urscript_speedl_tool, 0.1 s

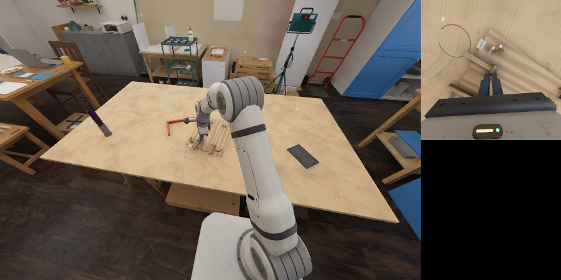R -55 635 587, -10 100 1, -23 -3 97, 6. Base. Head 10 48. Camera 675, 0 74 67, 100 0 0

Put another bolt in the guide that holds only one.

speedl(in_tool([0.000, 0.000, 0.000, 0.00, 0.00, 0.00]), a=5)
rq_move(207)
set_base([0.000, 0.000, 0.00])
set_head([0.00, 0.00])
